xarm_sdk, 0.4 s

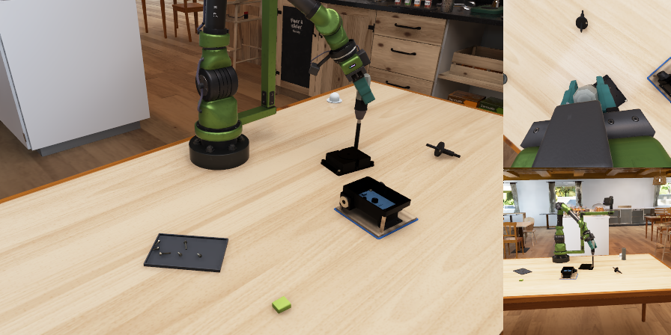R 259 302 180, 36 39 -85, 74 -67 0, 35. Camera 875 -647 553, -66 58 -48, 66 75 0
arm.set_servo_cartesian([259.5, 302.2, 180.0, 179.8, -32.1, 48.1])
arm.set_gripper_position(317)

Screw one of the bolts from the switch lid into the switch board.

arm.set_servo_cartesian([259.0, 302.3, 175.3, 179.8, -32.0, 48.0])
arm.set_gripper_position(226)
